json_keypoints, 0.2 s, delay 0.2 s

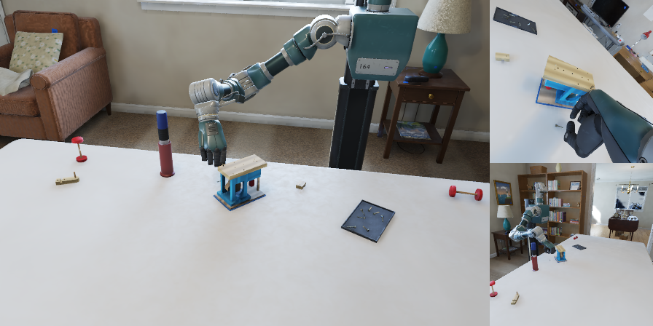R 467 -450 60, -7 3 -100, 93 37 -6, 0, tips 17 37 107, 18 57 108, 7 43 74, -10 40 66, -21 39 59. Base. Camera 1442 -235 662, -85 -12 -51, -15 99 1
{"arm": {"points": [476.1, -453.4, 179.2, 458.0, -453.7, 60.2, 476.5, -446.3, 59.0], "thumb": [17.5, 37.1, 106.7], "index": [18.4, 57.3, 108.1], "middle": [6.7, 43.3, 73.8], "ring": [-10.3, 40.0, 66.1], "little": [-21.4, 38.8, 59.3]}, "base": [0.0, 0.0, 0.000]}

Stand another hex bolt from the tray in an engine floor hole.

{"arm": {"points": [475.4, -452.5, 175.6, 457.6, -453.4, 56.5, 476.4, -445.7, 55.3], "thumb": [17.5, 37.5, 106.8], "index": [18.2, 56.7, 108.0], "middle": [6.7, 43.3, 73.9], "ring": [-10.3, 39.9, 65.6], "little": [-20.6, 39.1, 58.6]}, "base": [0.0, 0.1, 0.000]}
